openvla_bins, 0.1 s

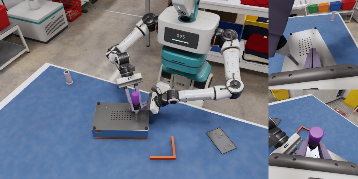R 13 92 1183, 28 96 1, -94 27 -22, 36. L -10 115 1321, -81 30 51, 18 -69 70, 2. Base. Camera 1111, -5 -71 -70

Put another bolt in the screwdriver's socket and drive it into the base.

128 127 128 128 128 128 1 128 128 129 128 128 128 0 128 128 128
